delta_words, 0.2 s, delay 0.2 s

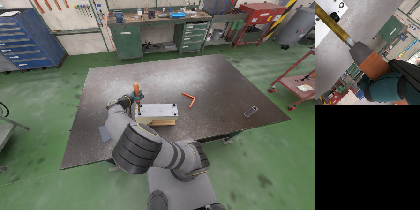R -74 483 442, 90 19 38, -42 23 88, 0, tips 29 55 85, 16 30 59, 5 29 59. Base. Camera 1543, 0 80 59, 100 0 0

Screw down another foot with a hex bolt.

R away 3t498504498i502509487m500510488 B500500500
